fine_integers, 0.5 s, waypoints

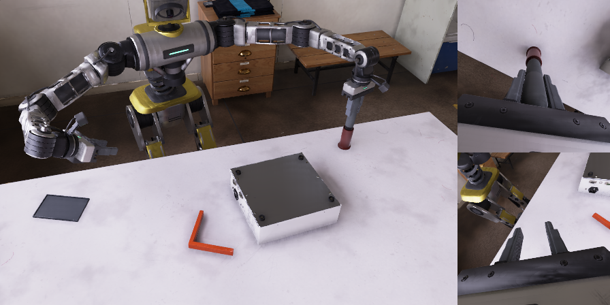R 380 -354 993, -28 77 -58, 94 35 0, 40. L 522 478 923, 0 0 -100, 6 -100 0, 30. Base. Camera 1301 -482 1710, -66 38 -65, 50 87 0
38000,-35431,99335,-12969,-18657,-6724,4014,52213,47791,92259,31355,998,-56,3010,0,0,0

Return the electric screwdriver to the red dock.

38032,-35413,99333,-12971,-18652,-6721,4014,52328,47844,92162,31347,1002,58,4908,48,-22,-7
